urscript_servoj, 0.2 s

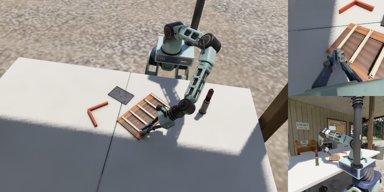R joints -36 67 -45 78 -7 44 95, 661 -92 40, 17 -70 -70, -97 -25 1, 7. Torso joints 280. Base. Camera 1290 -49 1035, -66 -6 -75, -15 99 5
servoj([-0.6334, 1.1770, -0.7886, 1.3549, -0.1304, 0.7729, 1.6617])
rq_move(243)
set_torso([0.280])
set_base([0.000, 0.000, 0.0000])

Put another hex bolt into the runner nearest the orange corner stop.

servoj([-0.6326, 1.1826, -0.7874, 1.3537, -0.1293, 0.7697, 1.6645])
set_base([0.000, 0.000, -0.0001])
